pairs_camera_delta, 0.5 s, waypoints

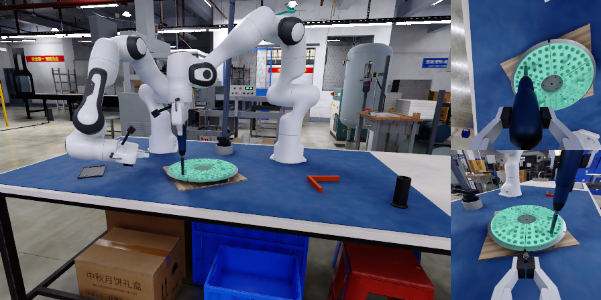R -323 18 1045, 95 12 30, 27 25 -93, 2. L -169 -73 981, -1 97 24, -2 -24 97, 36. Camera 380, 1 -97 -24

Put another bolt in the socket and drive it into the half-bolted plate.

R: position x=+3 y=-1 z=+0 rotation rx=-0.1 ry=+0.1 rz=-0.5 grip=-1 | L: position x=+0 y=+2 z=+1 rotation rx=+0.0 ry=-0.1 rz=+0.0 grip=-9
